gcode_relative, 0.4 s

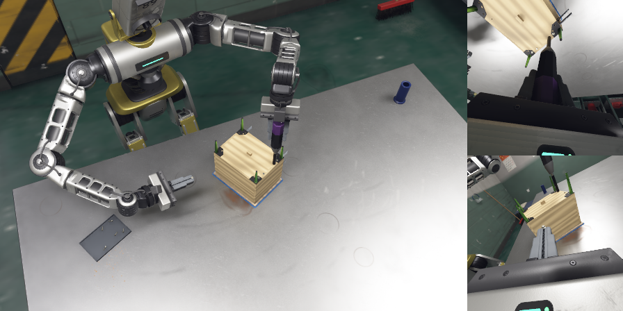R 455 -69 926, 1 99 -17, 97 -5 -22, 2. L 537 206 1065, 25 -19 -95, 62 78 0, 34. Base. Camera 1176 -326 2148, -49 29 -82, 52 85 -1

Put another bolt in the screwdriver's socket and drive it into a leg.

T1 G91 G1 X1.5 Y36.1 Z7.3 A3.7 B-11.3 C2.0 S0.3
T2 G91 G1 X0.0 Y0.0 Z0.0 A0.0 B0.0 C0.0 S23.6
